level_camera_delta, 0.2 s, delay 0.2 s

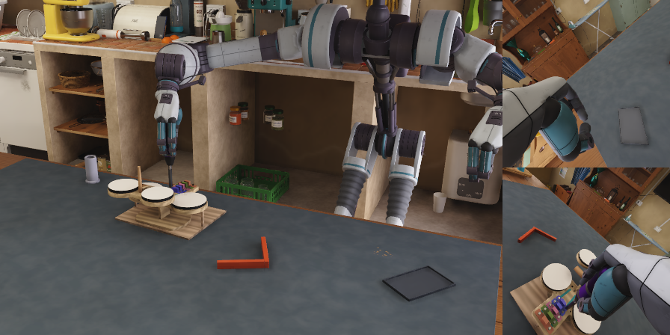R -236 583 1635, -1 100 -6, -11 -6 -99, 25, tips 22 36 153, 33 80 155, 9 82 154. L 518 510 1224, 0 100 0, 59 0 81, 0, tips 24 -44 134, 27 -72 135, 9 -54 93. Base. Camera 1547, 0 37 93, 100 0 0

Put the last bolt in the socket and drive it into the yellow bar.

R501499495500500500485t501525492i499491497m500484494 Lt500500499i500501500m500500500 B500500500
